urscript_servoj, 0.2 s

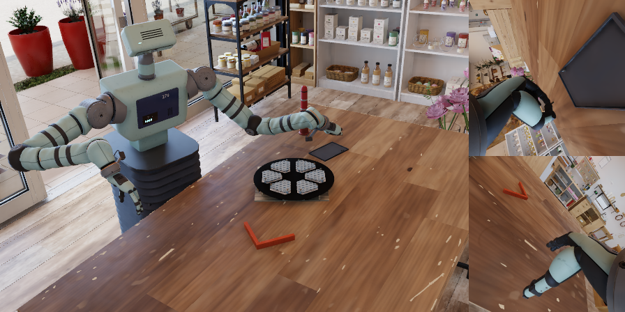R joints 19 81 -3 130 86 -81 62, 454 -319 149, 1 0 -100, 98 17 1, 81, tips 13 -11 103, 18 87 105, 3 89 105. L joints 34 33 23 81 5 -108 26, 466 632 69, -55 56 -62, -77 -63 11, 0, tips 15 -34 90, 16 -45 91, 6 -36 57. Torso joints 184. Base. Camera 1703 -800 1007, -71 52 -48, 62 78 -7
servoj([0.3314, 1.4140, -0.0565, 2.2671, 1.4963, -1.4129, 1.0777]) # right
rq_move(0) # right
set_thumb([0.013, -0.011, 0.103]) # right
set_index([0.018, 0.087, 0.105]) # right
set_middle([0.003, 0.089, 0.105]) # right
servoj([0.5849, 0.5719, 0.3951, 1.4087, 0.0803, -1.8871, 0.4541]) # left
rq_move(255) # left
set_thumb([0.015, -0.034, 0.090]) # left
set_index([0.016, -0.045, 0.091]) # left
set_middle([0.006, -0.036, 0.057]) # left
set_torso([0.184])
set_base([0.000, 0.000, 0.0000])

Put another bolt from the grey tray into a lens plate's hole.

set_index([0.018, 0.089, 0.104]) # right
servoj([0.5533, 0.5826, 0.3708, 1.4458, 0.0942, -1.8681, 0.4041]) # left
set_thumb([0.014, -0.035, 0.090]) # left
set_index([0.016, -0.043, 0.090]) # left
set_base([0.000, 0.000, 0.0001])
